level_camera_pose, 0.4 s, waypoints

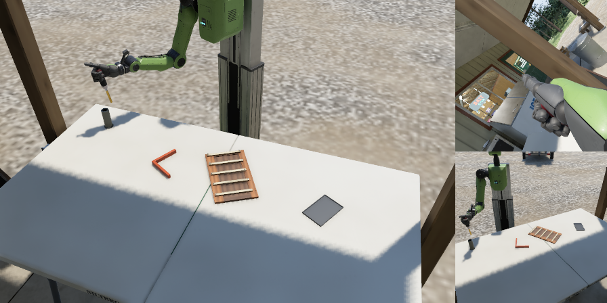R -625 888 1567, -18 0 -98, -98 0 18, 0, tips 66 95 80, 22 37 69, 5 34 64, -11 34 66. Base. Camera 1197, -1 65 76, 100 1 0
R344722642482500402402500518000t500500500i500500500m500500500r500500500 B500500500

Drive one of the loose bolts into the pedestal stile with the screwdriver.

Rt498501500i500501494m500503495r500502496
